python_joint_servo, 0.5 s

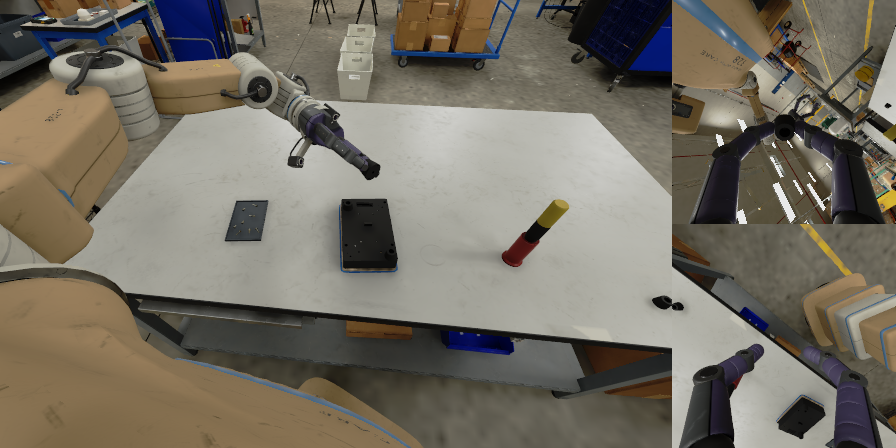R joints 137 37 -123 111 -74 31 6, 371 -292 278, 0 0 -100, -88 47 0, 46, tips 0 -32 146, 0 31 147. L joints 88 46 -97 74 -26 85 9, 394 166 335, -40 -92 -6, 67 -24 -71, 20, tips 0 19 145, 0 -17 146. Torso joints 489. Base. Head 30 50. Camera 89 39 593, 55 32 -77, 50 -87 0
right.servo_j([2.382, 0.639, -2.153, 1.932, -1.293, 0.541, 0.108])
right.gripper.move(0.046)
right.move_thumb(0.000, -0.032, 0.146)
right.move_index(0.000, 0.031, 0.147)
left.servo_j([1.541, 0.808, -1.698, 1.288, -0.462, 1.483, 0.149])
left.gripper.move(0.020)
left.move_thumb(0.000, 0.019, 0.145)
left.move_index(0.000, -0.017, 0.146)
torso.move(0.489)
base.move(0.000, 0.000, 0.000)
head.move(0.525, 0.874)

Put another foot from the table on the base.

right.move_index(0.000, 0.032, 0.147)
left.servo_j([1.958, 0.633, -2.420, 1.100, -0.392, 1.500, -0.029])
left.gripper.move(0.005)
left.move_thumb(0.000, 0.011, 0.142)
left.move_index(0.000, -0.005, 0.142)
